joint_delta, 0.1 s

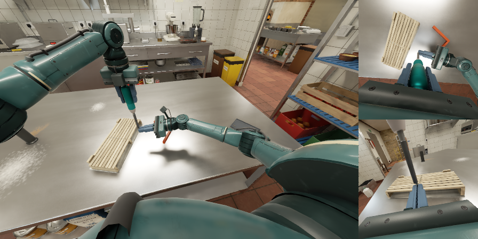R joints 45 29 -62 75 137 -36 90, 553 2 97, 27 95 -16, 96 -27 0, 2. L joints 95 3 -75 55 85 -105 36, 555 11 273, 1 0 -100, -27 -96 0, 35. Torso joints 354. Base. Head -21 42. Camera 108 -30 529, 69 -26 -67, -35 -93 0

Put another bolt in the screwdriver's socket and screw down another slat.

R499500499504498504501499 L501500500500500499500465 B500500500
